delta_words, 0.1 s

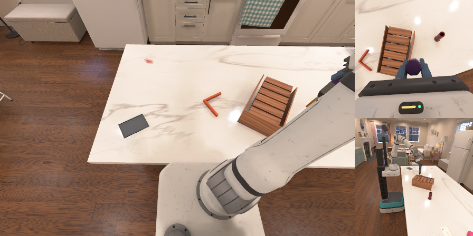R 609 407 432, 12 91 39, 95 0 -30, 30. Base. Head 0 58. Camera 759, 0 85 53, 100 0 0

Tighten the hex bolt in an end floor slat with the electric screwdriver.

R left 45 up 3 near 18 ccw 5 close 30 B500500500
